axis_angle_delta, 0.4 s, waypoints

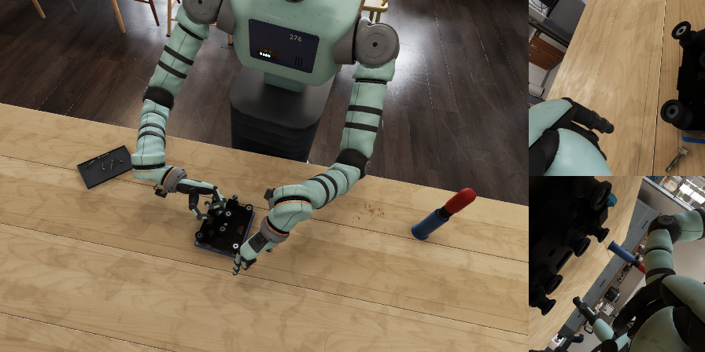R 574 -11 880, 69 69 -25, -71 71 1, 6, tips 15 26 90, 15 52 92, 5 37 62. L 623 108 827, 7 10 -99, -81 58 0, 61, tips 12 10 103, 13 -89 104, 6 -37 62. Base. Camera 846 158 1554, -53 -12 -84, -32 94 7

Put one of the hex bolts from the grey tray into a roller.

right position: 0.0 0.0 0.0; gripper: 0.6; thumb: 0.0 0.0 0.0; index: 0.0 0.0 0.0; middle: 0.0 0.0 0.0
left position: 0.0 0.0 -0.1; rotation: -0.61 0.79 0.00 0.7; gripper: 3.4; thumb: 0.0 -1.3 -0.6; index: 0.0 1.5 -0.7; middle: 0.0 0.0 0.0
base: 0.0 0.0 0.0
